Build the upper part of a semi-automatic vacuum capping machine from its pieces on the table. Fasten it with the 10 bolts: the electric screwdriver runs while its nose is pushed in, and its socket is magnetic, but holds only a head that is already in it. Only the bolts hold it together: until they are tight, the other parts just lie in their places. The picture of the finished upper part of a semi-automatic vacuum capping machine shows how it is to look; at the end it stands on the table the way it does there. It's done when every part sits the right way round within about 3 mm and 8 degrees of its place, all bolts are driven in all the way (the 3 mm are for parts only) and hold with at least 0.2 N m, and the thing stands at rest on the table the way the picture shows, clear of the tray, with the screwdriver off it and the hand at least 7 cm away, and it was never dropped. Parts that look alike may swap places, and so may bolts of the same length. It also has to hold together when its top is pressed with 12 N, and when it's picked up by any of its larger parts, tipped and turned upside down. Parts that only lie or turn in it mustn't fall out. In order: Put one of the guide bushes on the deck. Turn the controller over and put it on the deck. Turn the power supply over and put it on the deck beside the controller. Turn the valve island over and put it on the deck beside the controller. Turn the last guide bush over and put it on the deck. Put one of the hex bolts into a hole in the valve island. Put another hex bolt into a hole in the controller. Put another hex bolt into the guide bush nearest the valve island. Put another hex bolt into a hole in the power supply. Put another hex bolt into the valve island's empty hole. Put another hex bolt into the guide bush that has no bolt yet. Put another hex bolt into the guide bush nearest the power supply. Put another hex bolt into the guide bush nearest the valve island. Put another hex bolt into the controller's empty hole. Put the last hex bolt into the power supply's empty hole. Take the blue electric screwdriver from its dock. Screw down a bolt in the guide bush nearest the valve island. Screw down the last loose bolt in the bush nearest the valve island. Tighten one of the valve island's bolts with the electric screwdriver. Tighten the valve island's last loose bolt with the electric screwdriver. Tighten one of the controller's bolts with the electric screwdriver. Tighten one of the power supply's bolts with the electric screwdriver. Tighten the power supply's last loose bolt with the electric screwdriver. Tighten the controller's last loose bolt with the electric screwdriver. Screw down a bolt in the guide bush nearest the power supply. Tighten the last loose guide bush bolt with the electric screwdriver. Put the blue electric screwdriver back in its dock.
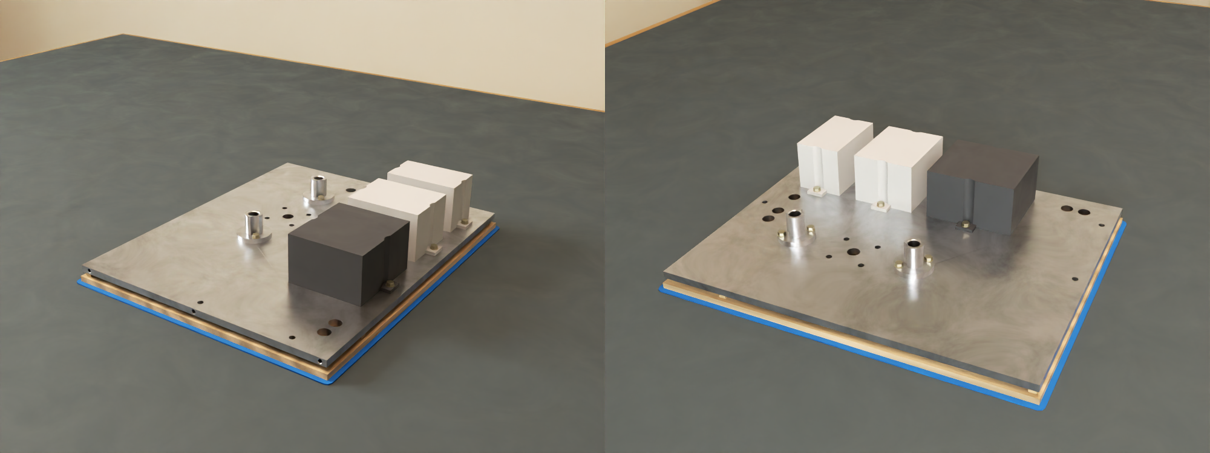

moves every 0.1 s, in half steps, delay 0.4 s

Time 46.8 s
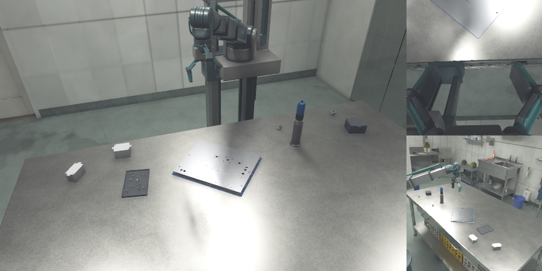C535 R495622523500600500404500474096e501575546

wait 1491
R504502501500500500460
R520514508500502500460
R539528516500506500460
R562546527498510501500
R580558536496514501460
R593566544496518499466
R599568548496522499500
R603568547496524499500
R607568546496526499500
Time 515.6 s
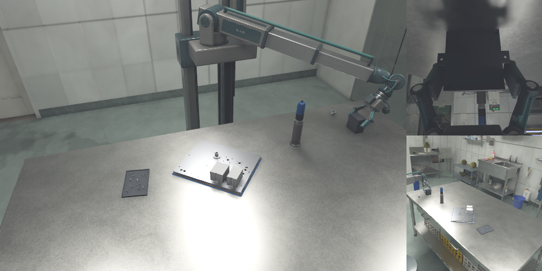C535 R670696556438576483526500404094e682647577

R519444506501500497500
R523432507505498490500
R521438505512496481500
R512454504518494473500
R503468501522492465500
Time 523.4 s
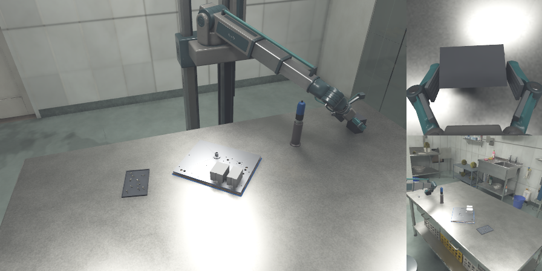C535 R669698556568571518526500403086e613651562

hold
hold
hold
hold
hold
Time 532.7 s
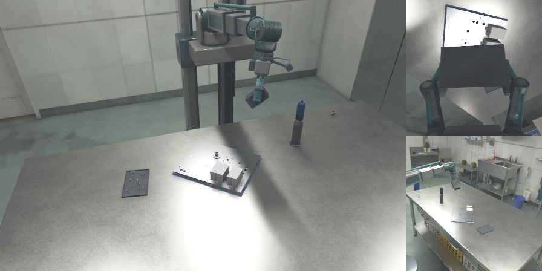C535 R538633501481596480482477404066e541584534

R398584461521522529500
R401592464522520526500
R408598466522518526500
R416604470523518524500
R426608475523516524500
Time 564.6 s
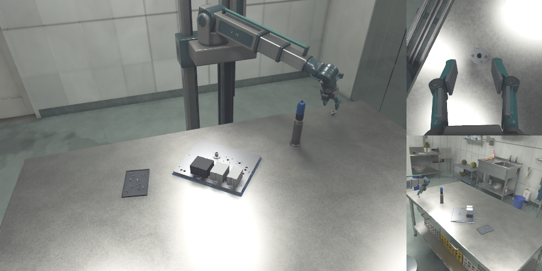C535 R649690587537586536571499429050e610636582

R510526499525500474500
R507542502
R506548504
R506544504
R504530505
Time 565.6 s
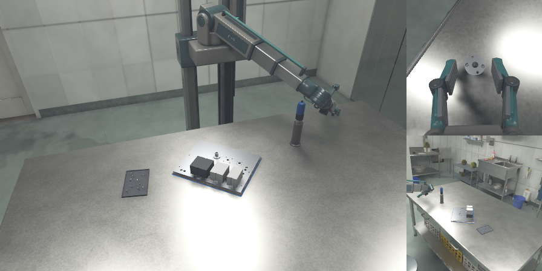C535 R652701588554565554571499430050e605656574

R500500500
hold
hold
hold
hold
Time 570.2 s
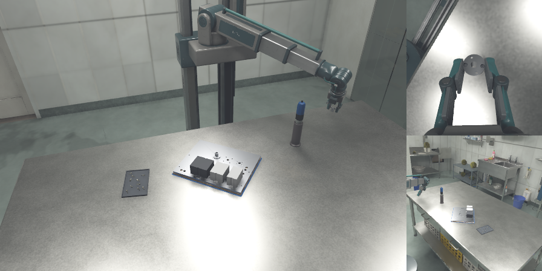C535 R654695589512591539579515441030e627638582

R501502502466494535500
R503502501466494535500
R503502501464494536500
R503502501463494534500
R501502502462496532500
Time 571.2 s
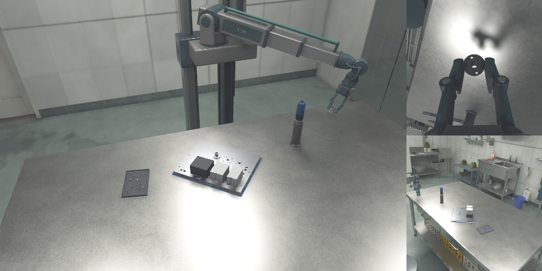C535 R655697591461592492574526438030e654639605

R504502501458498525500
R503504503455498524500
R503504501455496522500
R503504501455496522500
R502504499456496519500
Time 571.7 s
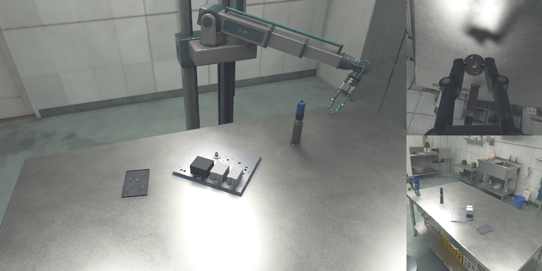C535 R656697591445576466570521432030e663648618

R504504501456496519500
R502506499455496518500
R503510501459496516500
R500518500470496510500
R500522500481498507500
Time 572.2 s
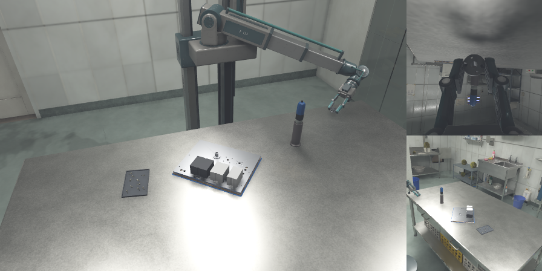C535 R656698591436552444570509429030e669660629

hold
R500510500
hold
hold
hold
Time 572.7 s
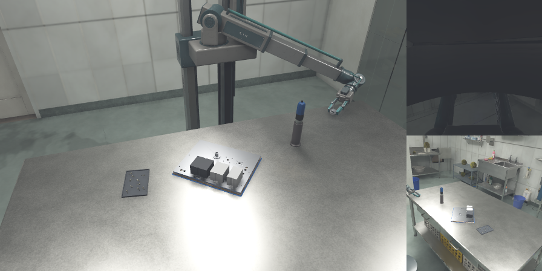C535 R656702591434534433571499430030e670672634

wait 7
R500504500
hold
hold
R500502500
hold
hold
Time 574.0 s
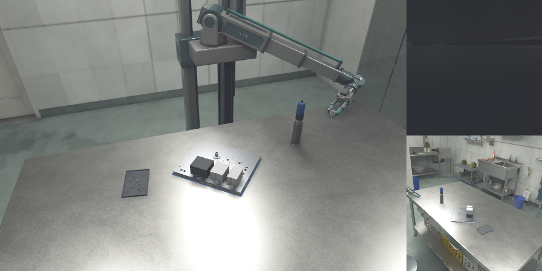C535 R656703591434534433571499430030e670673634

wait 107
R500502500500500500520
hold
hold
hold
hold
hold
R502496499
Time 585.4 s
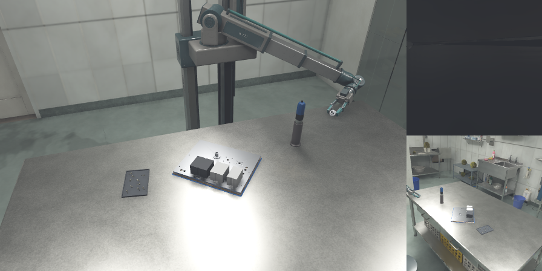C535 R656703591434534433571499430046e670674634

R508480506502500499500
R515462512505500496500
R516456516513500487500
R511462513522500478500
R504472507530502471500
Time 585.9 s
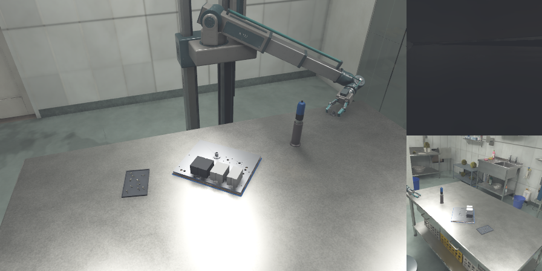C535 R657702591434534433571499430050e671673634

R501478504533502467500
R501482502534504465500
R498484501534504465486
R499484498532506464500
R497486499532506464500
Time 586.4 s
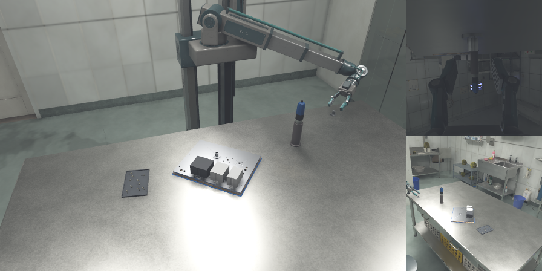C535 R659695594440553440570500429050e669657632

R499486496530508464500
R496488495529508462500
R496488495529510462500
R494490496529510462500
R494492494529512462500
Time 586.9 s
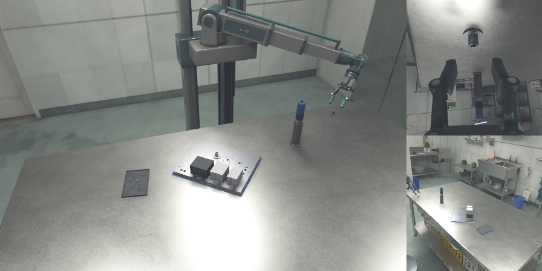C535 R658691593455579458567499426046e660641624

R493498492529512462500
R493506492527514463500
R496514495527516463500
R499518498526516466500
R500522500525516468500
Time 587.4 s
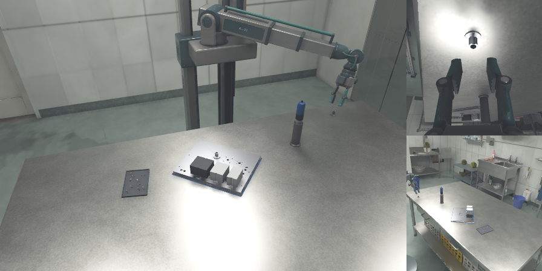C535 R657689592476595479561498421036e647631613

R500528500517512477500
R497532499511506488500
R500526500
hold
R500504500
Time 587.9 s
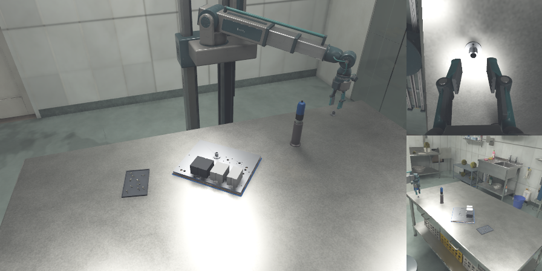C535 R657693591498600498552499414036e636632604

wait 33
R500504500
R500516500
R500526500
R500530500
R501526502
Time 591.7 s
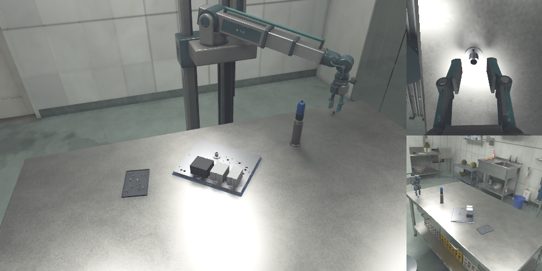C535 R656696591500600500551500414036e635634603

R499518503
hold
hold
R500502500502498499472
hold
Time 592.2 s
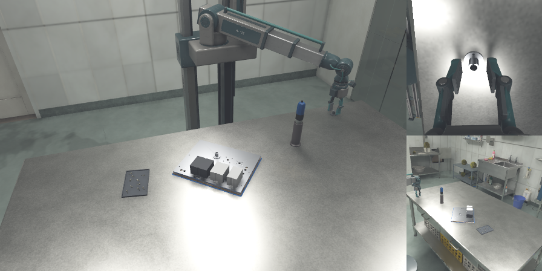C535 R657701591500600500551500414036e635639603

hold
R500500500500500500500
hold
hold
hold
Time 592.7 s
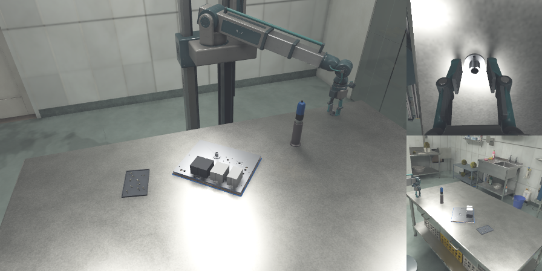C535 R656702592500600500552500414034e635639602

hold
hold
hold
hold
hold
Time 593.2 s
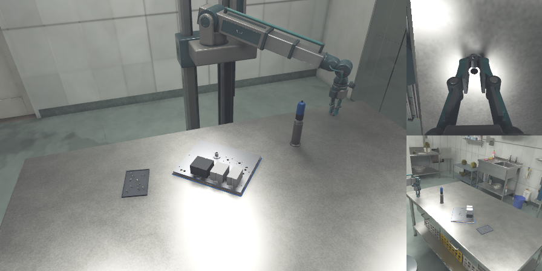C535 R656702592500600500552500414014e635639603

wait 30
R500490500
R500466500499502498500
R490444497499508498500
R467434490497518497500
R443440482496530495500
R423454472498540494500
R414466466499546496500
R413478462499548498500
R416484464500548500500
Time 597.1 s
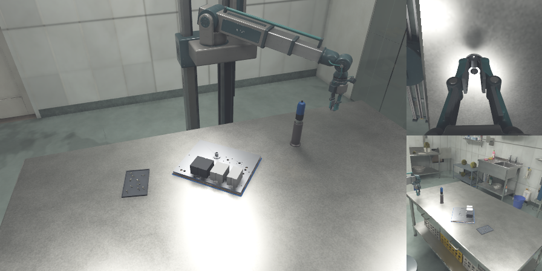C535 R652692590502600499544498410015e630631602

R417486461500548500500
R421488460500548500500
R424490458500548500500
R428492457500548500500
R430494456502548499500
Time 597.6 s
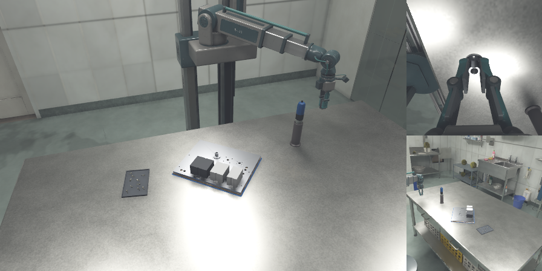C535 R635687583503600498512498401014e612626598

R433496458502548499500
R434496457502548499500
R435496459501548502500
R438496460501548502500
R438496460500548500500
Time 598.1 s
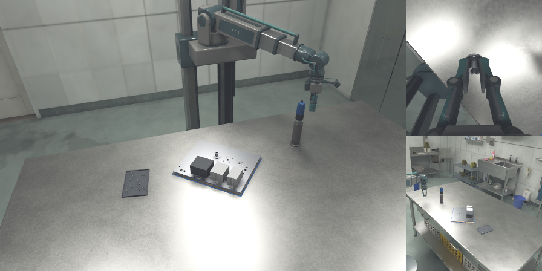C535 R620685574503600498478499403014e599625591

R438496460500548500500
R438498460500548500500
R438498460500548500500
R440498459500548500500
R443496458500548500500
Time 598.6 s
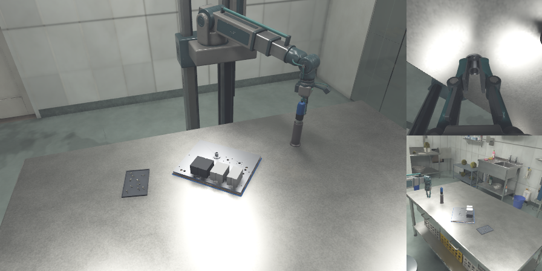C535 R607684565503600498446500416014e588624585

R445496458500550500500
R445498458500550500500
R443500458500548500500
R443500458500548500500
R443498458500548500500
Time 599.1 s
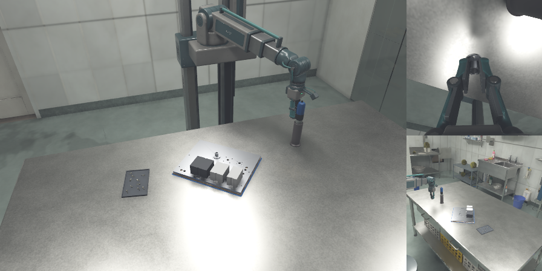C535 R594684556502600497420500440014e578623578

R443498456500548500500
R445496456500548500500
R445498456500548500500
R445498456500548500500
R445500456499548498500
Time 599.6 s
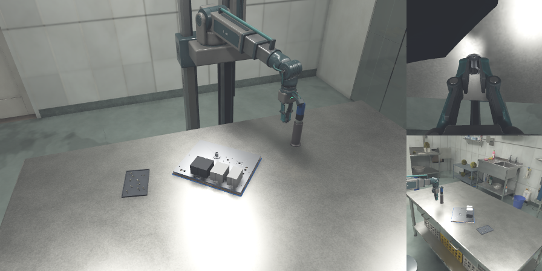C535 R582683548502600497404501471014e568623571

R445500456499548498500
R446502453499548498500
R445502451500548500500
R444502449500548500500
R442502448500550500500
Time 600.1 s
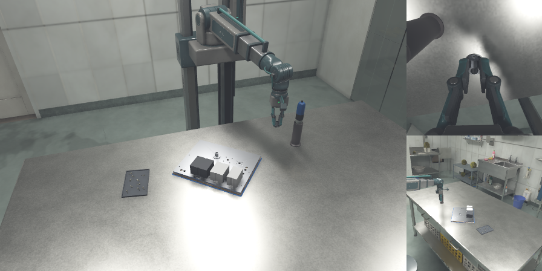C535 R571683538502600497400502505014e559623563

R441502446500548500500
R441502444500548500500
R441502444500548500500
R441502444499548498500
R440502442499548498500
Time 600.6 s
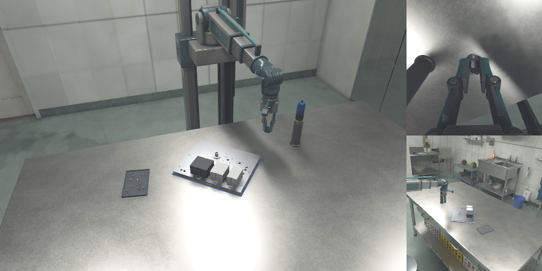C535 R559684528501600496408502539014e550623553

R439504439499548498500
R437506433500548500500
R435508429500548500500
R434512425500548500500
R434516425500546500500
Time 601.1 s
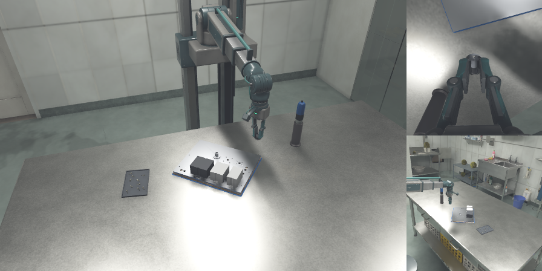C535 R546684516501600496427503568014e540624542

R439520428502542499500
R448528435503536501500
R462536450504528501500
R476542466504520501500
R490544482503512501500
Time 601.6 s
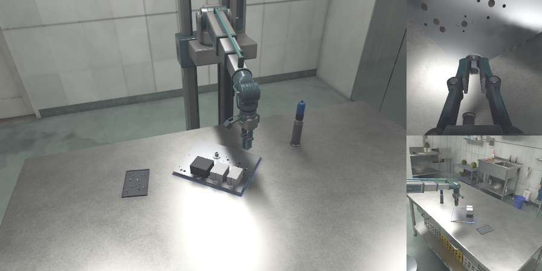C535 R533687501500600497453503588014e529626528

R498536494
R500524500
hold
hold
R500500500
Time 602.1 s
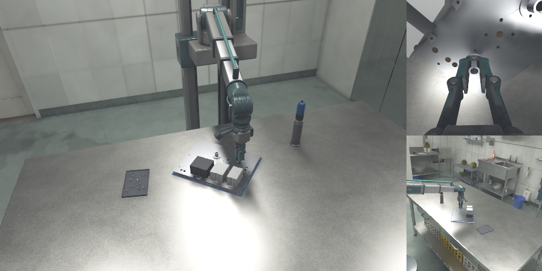C535 R528695494500600499467501594014e525634519

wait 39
R501502502
R501504502501502497500
hold
R498502501
hold
hold
hold
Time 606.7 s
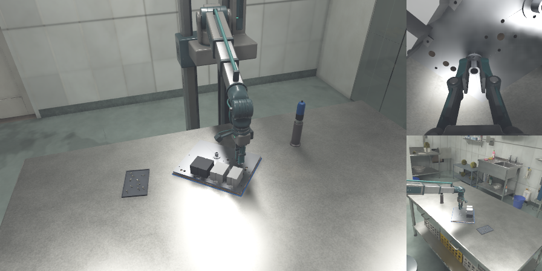C535 R528696494500600499467501594014e525635519

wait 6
R500502500
R500506500
R500510500
R500510500
hold
hold
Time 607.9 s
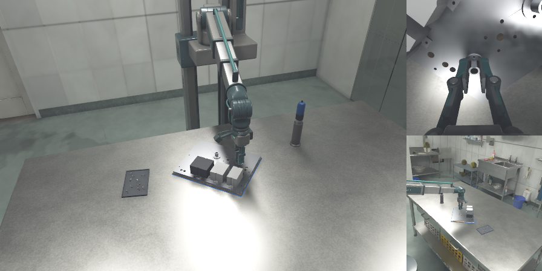C535 R528697494500600500467501595014e525635519

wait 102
R500504500500500500514
R500504500500500500513
hold
R500500500
R500496500
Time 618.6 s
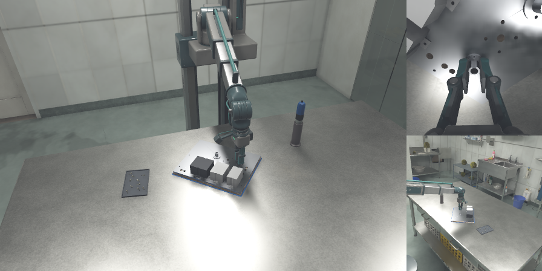C535 R528698494500600500467501595014e525636519

R500476500499500498500
R497452499499502496500
R481432494495508491500
R456424488492514484500
R425436477492522477500
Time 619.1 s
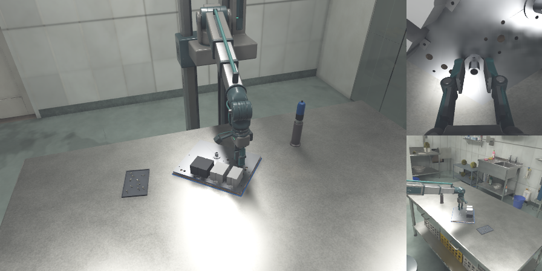C535 R528698494500600500467500595027e525636519

R400448469492528471497
R385464466493532468500
R378474464495534466500
R378482466496534463500
R383490466496532463500
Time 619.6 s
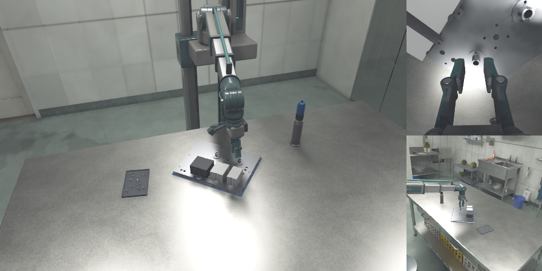C535 R520685492510599495476507597027e510625519

R387494467494532464500
R389498466494530464500
R391500466494530464500
R390502464492530465500
R390504464491530463500
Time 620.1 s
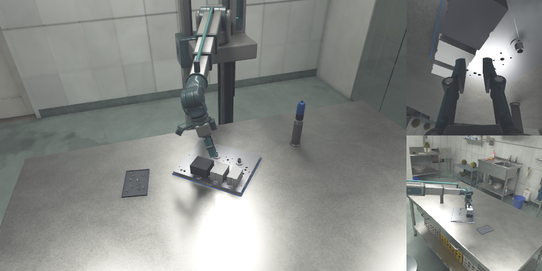C535 R495680485532594487502513599024e478624517

R388506464491530463500
R386508463491530463500
R383510462490530463500
R381512463490530463500
R378518464490528463500
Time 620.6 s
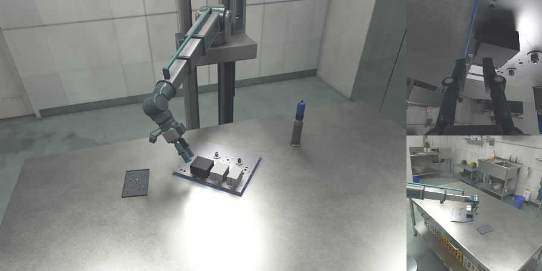C535 R472681478551582473527514595024e449631516

R378524464490528465500
R382528464491526467500
R396536468492522471500
R412544473493518475500
R437552482497514480500
